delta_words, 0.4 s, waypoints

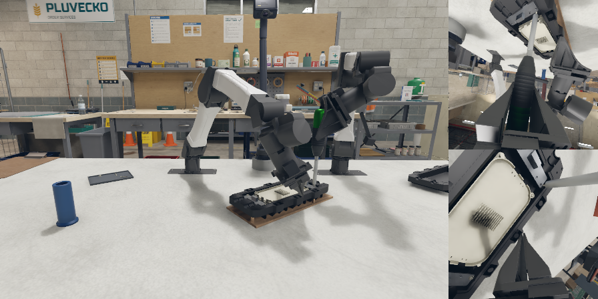R 206 257 616, 51 86 -6, 86 -51 3, 2. L 273 118 694, -83 53 15, -19 -2 -98, 35. Camera 312, 0 22 98, 100 0 0

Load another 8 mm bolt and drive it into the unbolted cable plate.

R right 0 tipleft 1 open 1 L left 1 down 8 near 2 tipaway 2 close 10
